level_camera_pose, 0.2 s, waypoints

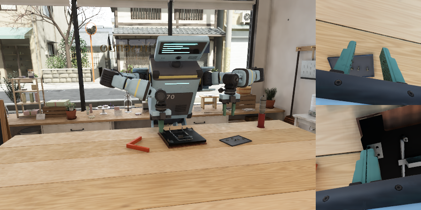R 14 399 1169, 0 100 -1, 97 0 25, 1. L 425 320 1226, 0 100 0, 99 0 15, 43. Base. Camera 1201, 0 21 98, 100 1 0
R503600542500600499597500525001 L606580557500600500599500515043 B500500500

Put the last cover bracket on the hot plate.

R503600542500600499597500525015
